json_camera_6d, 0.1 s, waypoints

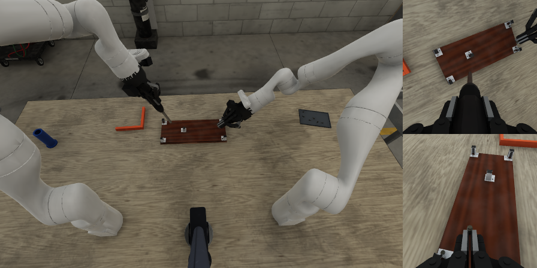R 97 -47 908, -74 50 44, -23 -81 53, 2. L -177 -128 722, 31 46 83, 90 14 -41, 28. Camera 813, 0 -55 -84
{"right": {"position": [0.097, -0.047, 0.908], "rotation": [-0.627, -0.296, -0.720, -0.227, -0.815, 0.533], "gripper": 0.002}, "left": {"position": [-0.177, -0.128, 0.722], "rotation": [0.303, -0.877, 0.373, 0.901, 0.137, -0.411], "gripper": 0.028}}

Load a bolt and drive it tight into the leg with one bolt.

{"right": {"position": [0.097, -0.047, 0.908], "rotation": [-0.629, -0.303, -0.717, -0.220, -0.815, 0.537], "gripper": 0.000}, "left": {"position": [-0.099, -0.132, 0.723], "rotation": [0.327, -0.879, 0.348, 0.885, 0.156, -0.438], "gripper": 0.000}}
